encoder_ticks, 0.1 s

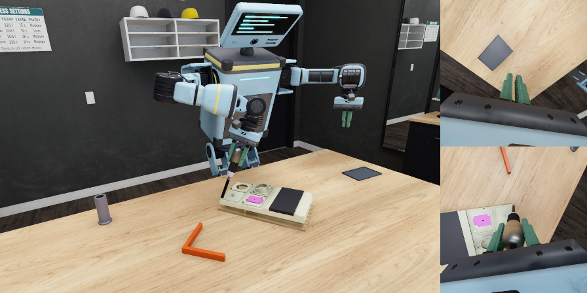R joints 114 46 -107 112 -98 98 -65, 432 -288 948, -6 -38 -92, -74 -60 29, 34. L joints 104 61 -83 116 -91 93 -6, 434 298 996, 0 -1 -100, -87 -49 0, 7. Torso joints 463. Base. Camera 1203 -731 1294, -85 42 -31, 46 89 -5
3350,2567,826,3323,937,3160,1310,34,3229,2745,1104,3362,1009,3107,1976,7,463,0,0,2048

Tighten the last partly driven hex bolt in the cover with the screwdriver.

3339,2496,811,3288,935,3199,1347,0,3229,2746,1104,3363,1010,3107,1976,9,463,0,0,2048
